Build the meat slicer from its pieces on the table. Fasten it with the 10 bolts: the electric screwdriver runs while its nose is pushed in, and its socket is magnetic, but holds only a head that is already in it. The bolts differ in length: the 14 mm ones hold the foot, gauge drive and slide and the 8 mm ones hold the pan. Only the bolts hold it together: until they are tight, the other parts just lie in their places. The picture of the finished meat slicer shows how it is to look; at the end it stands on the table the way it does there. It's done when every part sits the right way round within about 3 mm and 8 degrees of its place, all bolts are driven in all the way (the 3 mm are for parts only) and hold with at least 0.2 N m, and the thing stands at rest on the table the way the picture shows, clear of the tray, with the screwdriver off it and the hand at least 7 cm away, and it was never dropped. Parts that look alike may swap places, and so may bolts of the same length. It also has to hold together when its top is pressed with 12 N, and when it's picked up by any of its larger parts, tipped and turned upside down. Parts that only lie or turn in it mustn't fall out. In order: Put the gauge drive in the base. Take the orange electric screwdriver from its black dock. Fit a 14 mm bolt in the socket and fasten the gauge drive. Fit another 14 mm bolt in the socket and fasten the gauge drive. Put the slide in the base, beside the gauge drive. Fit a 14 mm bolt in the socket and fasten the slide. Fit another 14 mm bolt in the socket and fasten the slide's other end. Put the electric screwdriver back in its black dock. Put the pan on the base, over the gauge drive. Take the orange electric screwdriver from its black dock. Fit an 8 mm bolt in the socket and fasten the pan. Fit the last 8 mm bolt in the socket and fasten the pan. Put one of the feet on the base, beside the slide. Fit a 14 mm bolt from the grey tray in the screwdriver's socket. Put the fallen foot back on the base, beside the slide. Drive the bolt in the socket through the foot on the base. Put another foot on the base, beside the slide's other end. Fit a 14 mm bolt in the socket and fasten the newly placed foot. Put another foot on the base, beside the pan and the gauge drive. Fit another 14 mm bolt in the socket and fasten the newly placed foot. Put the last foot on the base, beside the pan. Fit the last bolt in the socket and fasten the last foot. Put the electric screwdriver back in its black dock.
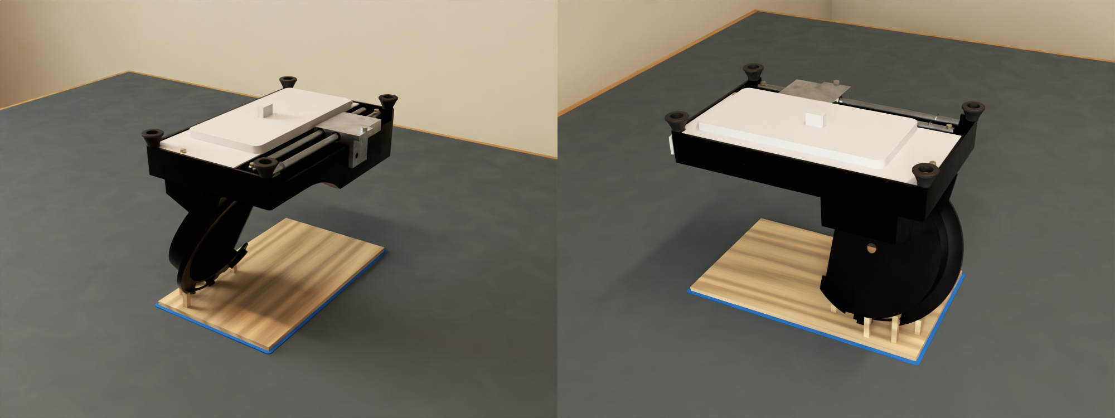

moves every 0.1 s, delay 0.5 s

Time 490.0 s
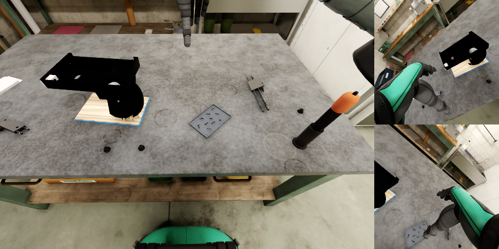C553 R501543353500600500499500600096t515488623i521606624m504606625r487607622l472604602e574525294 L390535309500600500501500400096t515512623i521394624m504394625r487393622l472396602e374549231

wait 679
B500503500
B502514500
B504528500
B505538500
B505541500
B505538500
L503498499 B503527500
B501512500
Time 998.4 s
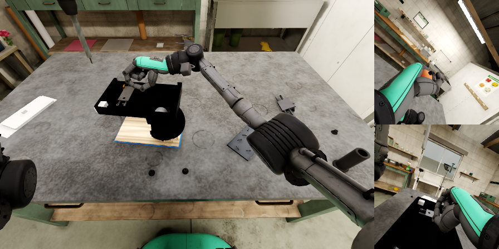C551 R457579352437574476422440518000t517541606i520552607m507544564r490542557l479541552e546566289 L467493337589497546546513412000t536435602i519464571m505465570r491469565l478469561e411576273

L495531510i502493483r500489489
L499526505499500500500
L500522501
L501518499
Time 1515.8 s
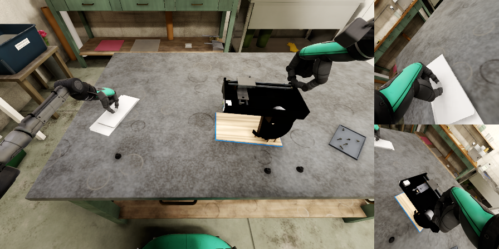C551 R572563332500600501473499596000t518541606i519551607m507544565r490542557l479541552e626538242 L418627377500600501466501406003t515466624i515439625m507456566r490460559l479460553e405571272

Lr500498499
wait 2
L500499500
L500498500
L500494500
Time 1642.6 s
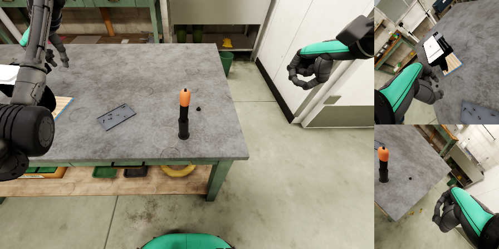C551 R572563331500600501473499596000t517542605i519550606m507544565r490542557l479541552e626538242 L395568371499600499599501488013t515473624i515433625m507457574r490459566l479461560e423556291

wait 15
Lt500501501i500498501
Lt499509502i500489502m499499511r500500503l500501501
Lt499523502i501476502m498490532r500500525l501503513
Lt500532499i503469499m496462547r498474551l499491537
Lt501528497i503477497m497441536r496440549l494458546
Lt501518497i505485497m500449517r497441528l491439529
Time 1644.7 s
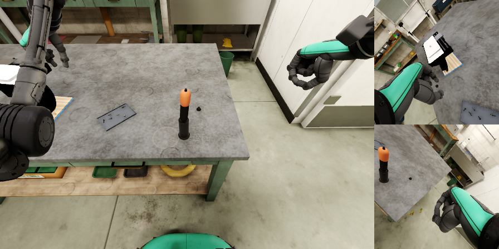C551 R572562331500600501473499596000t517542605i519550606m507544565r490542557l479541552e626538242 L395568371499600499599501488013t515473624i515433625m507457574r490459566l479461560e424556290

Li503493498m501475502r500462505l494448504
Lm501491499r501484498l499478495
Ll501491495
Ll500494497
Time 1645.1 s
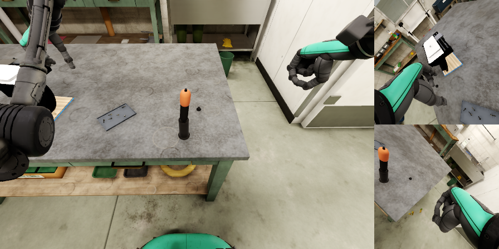C551 R572562331500600501473499596000t517542605i519550606m507544565r490542557l479541552e626538242 L395568371499600499599501488065t515500626i517404627m504434618r488449608l479460588e424556290

Ll499492496
hold
hold
hold
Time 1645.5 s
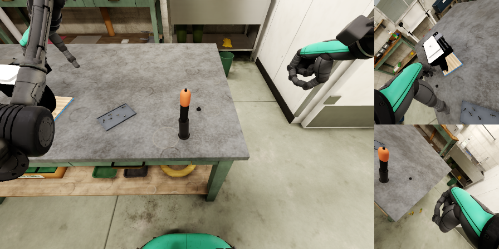C551 R572562331500600501473499596000t517542605i519550606m507544565r490542557l479541552e626538242 L395568371499600499599501488096t515512623i521394624m504395625r487395622l473404606e424556290

hold
hold
hold
hold
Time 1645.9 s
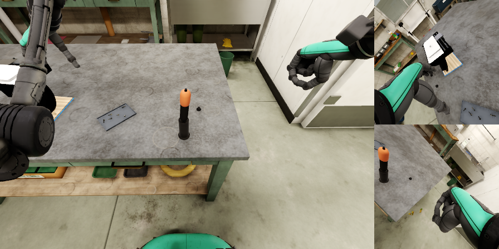C551 R572562331500600501473499596000t517542605i519550606m507544565r490542557l479541552e626538242 L395568371499600499599501488096t515512623i521394624m504394625r487393621l472395602e424556290

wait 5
Le494498499
Le486494497
Le482492496
Le482490496
L500499500e483489496
Le484487496
Le485487496
Le487487496
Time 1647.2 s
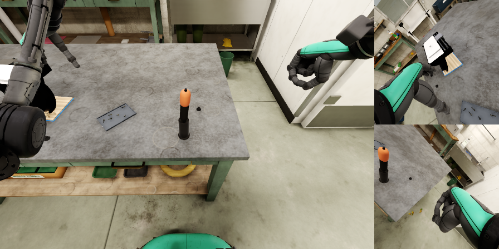C551 R572562331500600501473499596000t517542605i519550606m507544565r490542557l479541552e626538242 L395568371499600499599501488096t515512623i521394624m504394625r487393621l472395602e419554289

hold
hold
hold
L500500500
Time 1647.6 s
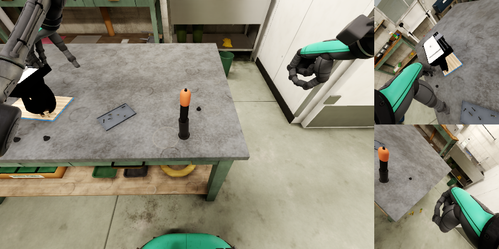C551 R572562331500600501473499596000t517542605i519550606m507544565r490542557l479541552e626538242 L395568371499600499599501488096t515512623i521394624m504394625r487393621l472395602e414550288

hold
hold
hold
hold
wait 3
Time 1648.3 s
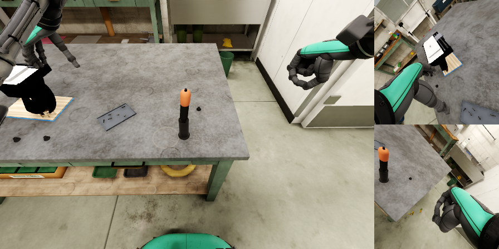C551 R572562331500600501473499596000t517542605i519550606m507544565r490542557l479541552e626538242 L395568371499600499599501488096t515512623i521394624m504394625r487393621l472395602e410547287

hold
Lt500497501i500503501m500503500r500502500l500502501
L504500498502501498500t500498501i500502501m500502501l500501501
L510501496504504496500t500498501i500502501m500503500r500503500l500502501
L519503492508508492500m500501500r500501500e483516485
L530504489512512488500r500501500
L537505486514514485500t500497501i500501500r500501500l499499500
L541507484515516483500t500492502i500503501m500502500r500503500l499499500
L543507484517517482500t500487502i500505501m500504500
L544508484517517481500t500487502i500506501r500503500l500502501
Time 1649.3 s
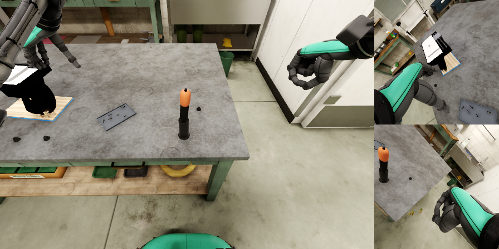C551 R572562331500600501473499596000t517542605i519550606m507544565r490542557l479541552e626538242 L397568370502600502599499486096t515510624i521396625m504396626r487396621l472397603e408549286

L544508485516517481500t500487501i500507501m500504500e490528466
L544508485516517482500t500491500i500505501m500504500r500502500
L544508485517516482500t500498499i500501500m500502500
L544509486517517481500i500501500m500502500r500502500l500499500
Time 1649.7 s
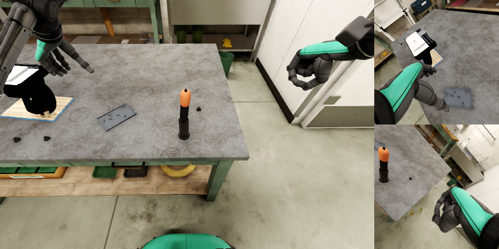C551 R572563331500600501473499596000t517542605i519550606m507544565r490542557l479541552e626538242 L413571366524595519592484464094t515506625i521398625m504397625r488398621l472399604e400561275

L544509487517517481500t499514498i500496498m500499500
L545508487517517482500t499512498i500497498m500501500r500502500l500501500
L546509488517517482500t500509499i500498499
L545510489517517481500t500502500l500498499
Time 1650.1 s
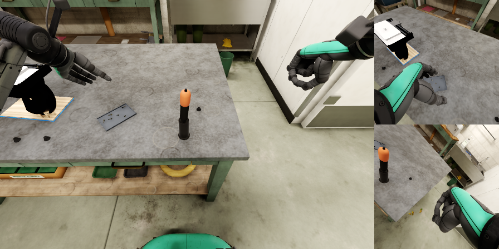C551 R572563331500600501473499596000t517542605i519550606m507544565r490542557l479541552e626538242 L433573359554578531574474438071t516490627i521406627m504403625r488401621l472402606e396573261

L544510490517516481500i500501500r500501500l501502501
L543510490517516482500l500502501
L542510490517516482500t500498500m500501500r500501500l500502501
L541509491516515483500t500494501i500503501m500502500r500501500
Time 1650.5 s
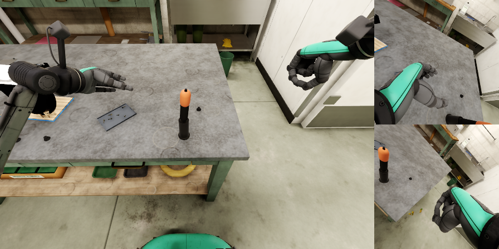C551 R572563331500600501473499596000t517542605i519550606m507544565r490542557l479541552e626538242 L454576353579553530548476416081t515500625i521404626m504403625r488403621l472402606e399585247

L534507494513511486500t500491501i500504501m500503500
L524504496509508490500m500503500
L514502497505505495500t500496500i500502500
Lt500507499i500497499m500498500
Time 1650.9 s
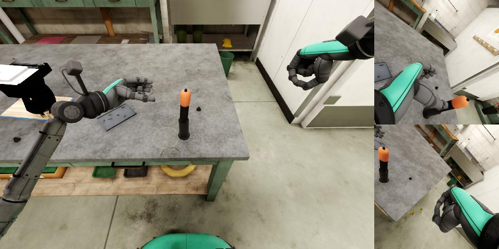C551 R572563331500600501473499596000t517542605i519550606m507544565r490542557l479541552e626538242 L474579348596523517520490403082t515502625i521405625m504404625r488404621l473404606e406593239

L501500499m500498500
hold
hold
hold
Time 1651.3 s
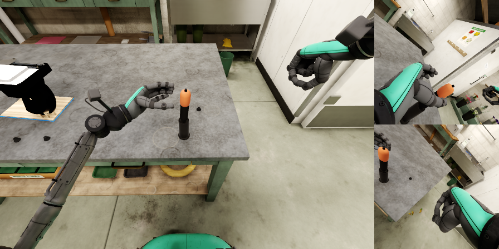C551 R572563331500600501473499596000t517542605i519550606m507544565r490542557l479541552e626538242 L488581344600500502502506400071t515494626i521408626m504407625r488405621l472404606e419600239

hold
hold
hold
hold
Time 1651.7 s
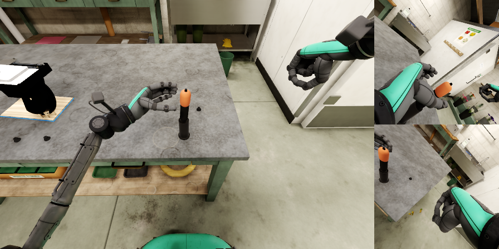C551 R572563331500600501473499596000t517542605i519550606m507544565r490542557l479541552e626538242 L489581343600499500500508400080t515501625i521406625m504406625r488405621l472404606e420600239

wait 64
L505500500500500499500
L511500500
L521499500500500499500
L528498500500500498500
L532499500500499498500
L533499500500499498500
L529498500
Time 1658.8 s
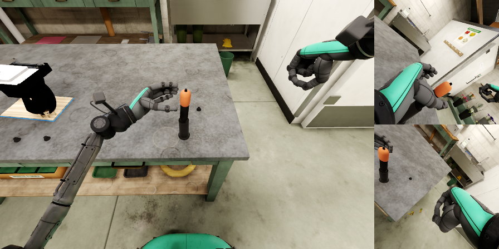C551 R572563331500600501473499596000t517542605i519550606m507544565r490542557l479541552e626538242 L491581343600498500500508400080t515501625i521406625m504406625r488405621l472404606e421600239

L524498500500500499500
L518498499
L514499499
L508499499
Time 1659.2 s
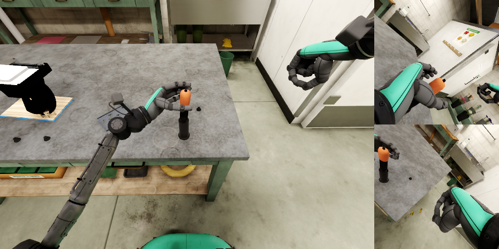C551 R572563331500600501473499596000t517542605i519550606m507544565r490542557l479541552e626538242 L505581343600495501501508400080t515501625i521406625m504406625r488405621l472404606e428602241

L504500499
L502500500
hold
hold
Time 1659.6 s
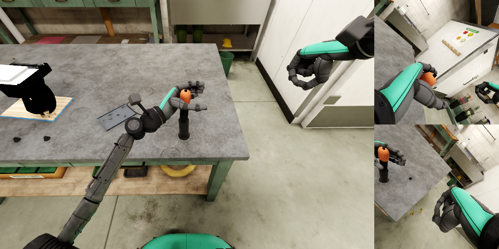C551 R572563331500600501473499596000t517542605i519550606m507544565r490542557l479541552e626538242 L513580343600494501501508400080t515501625i521406625m504406625r488405621l472404606e432602243

hold
hold
hold
hold
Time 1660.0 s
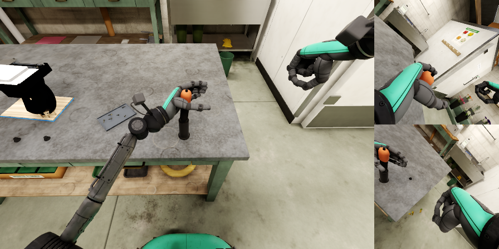C551 R572563331500600501473499596000t517542605i519550606m507544565r490542557l479541552e626538242 L515580343600495501501508400080t515501625i521406625m504406625r488405621l472404606e433602243

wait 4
Lt501498500i500507500m500501500l500501500
Lt507484501i501530494m500516497r500509500l500502501
Lt512465496i500552468m501542480r500532492l502521504
Lt513446483i500543446m501549455r502554466l506550492
Lt512456482i499519451m501534449r503546445l507557464
Lt507474485i500500472r502521449l504532446
L501499499t503489491i500498488m500502486l499507459
Lt502491492i500496487m500500491r500498486
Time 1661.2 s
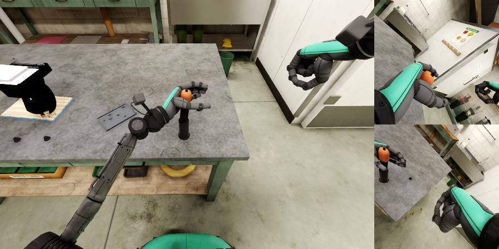C551 R572563331500600501473499596000t517542605i519550606m507544565r490542557l479541552e626538242 L515580343600495501501508400054t519491626i521428622m504417623r488411621l472406607e433602243

L500499499499500499500t499490492i500495486m500499490r500497486l500498490
Lt501492494i500493487m500499489r500496485l500497489
L500500499t501494494i500493485m500498488r500495485l500496488
Lt502494495i500492485m500498487r500493486l500495487
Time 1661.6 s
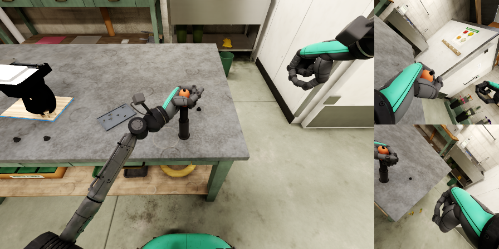C551 R572563331500600501473499596000t517542605i519550606m507544565r490542557l479541552e626538242 L515580343600495501501508400000t533443608i521462575m505461575r490465571l479466567e433602243

Lt501493496i500492484m500497487r500493484l500494487
Lt501493496i501491484m501496486r500492485l500493486
Lt501492496m501496485r500492483l500492486
Li501491484m500495484r500491484
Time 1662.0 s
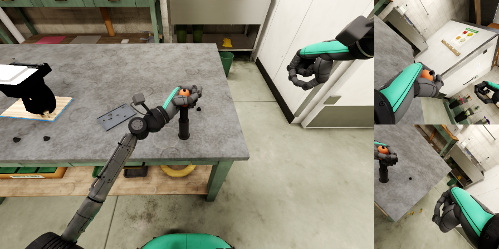C551 R572563331500600500473500596000t517542605i519550606m507544565r490542557l479541552e626538241 L515580343600494500501509400000t533440604i520462574m505462574r490466569l478467565e433602243

Lt501491495m500495484r500492482l500492486
Lt500490495i500491483m500495484r500491483l500492486
L500499499t500490494r500492481
L500497499t500489494m500495484l500492485
L500493499t500488493i500492483m500495483
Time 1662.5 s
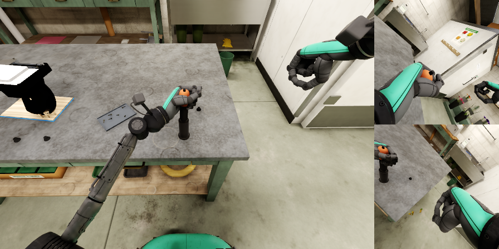C551 R572563331500600501473499596000t517542605i519550606m507544565r490542557l479541552e626538242 L515580343600494500501508400000t534439603i520462573m506462573r490465569l479468563e433602243

L501488499t500488492r501491481
L501481499t499488491i501492482r501491480
L500474500m500495483r501491481
L499468501t498489492m500495482
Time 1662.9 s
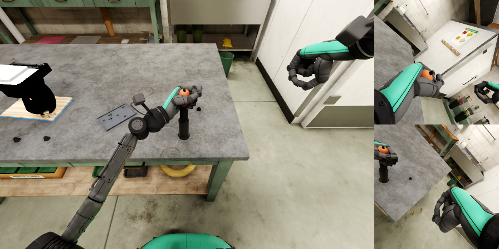C551 R572563331500600501473499596000t517542605i519550606m507544565r490542557l479541552e626538242 L515580343600494500501509400000t535438604i520463573m505463572r490466568l479468563e433602243

L500463501i500492482r501491480
L501462500
L501464499500500501500i500492481
L500471499
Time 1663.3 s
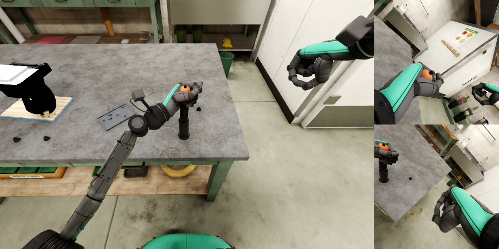C551 R572563331500600501473499596000t517542605i519550606m507544565r490542557l479541552e626538242 L515575343600493500501508400000t535435602i520463572m505463572r490467567l479469561e432602245

L500479499t498490493m501494482r501490480l501491487e498496509
L500488499
L500495499r501490479
Lm500495481
